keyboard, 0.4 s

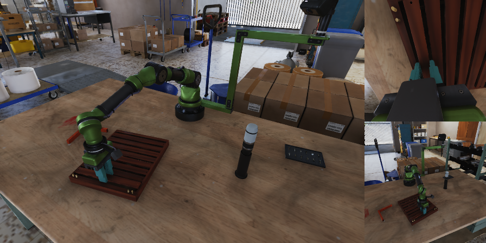R -267 541 482, 3 100 -1, 30 0 95, 24. Camera 586, 0 54 84, 100 -1 0

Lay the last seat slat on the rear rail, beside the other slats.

> a1 f2 w1 i1 j1 x3
